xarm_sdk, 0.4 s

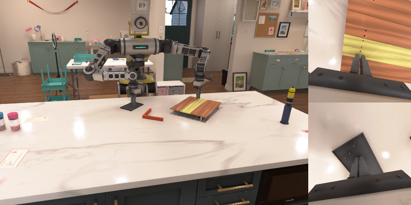R 337 -91 15, 0 0 -100, 88 47 0, 2. L 403 362 65, 0 0 -100, 69 -73 1, 6. Base. Camera 1789 -300 559, -91 22 -34, 23 97 2
right.set_servo_cartesian([337.0, -91.3, 15.4, 179.8, 0.1, 117.9])
right.set_gripper_position(13)
left.set_servo_cartesian([402.7, 361.6, 64.9, 179.7, 0.0, 43.5])
left.set_gripper_position(47)
base.move(0.0, 0.0, 0.0)

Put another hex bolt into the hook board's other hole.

right.set_gripper_position(1)
left.set_servo_cartesian([402.3, 362.0, 59.8, 179.7, 0.0, 43.5])
left.set_gripper_position(0)
